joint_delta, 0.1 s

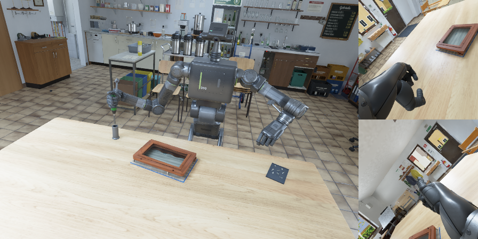R joints -3 23 65 96 111 -81 18, 322 -496 282, 48 87 7, 86 -49 15, 0, tips 54 100 78, 22 48 78, 5 43 75, -11 41 73, -29 44 75. L joints 35 64 -20 106 89 -76 -9, 432 308 226, -12 -13 -98, -78 63 1, 13, tips 17 -27 106, 18 -67 107, 7 -44 74, -10 -40 66, -21 -39 59. Torso joints 311. Base. Camera 1392 79 779, -87 -17 -45, -23 97 7

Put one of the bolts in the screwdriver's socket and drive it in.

R499503499505499500504500t500500500i500500496m500502496r500501497l500500498 L498501501496505499488500t500500500i500500500m500500500r500500499l500500500 B500500500
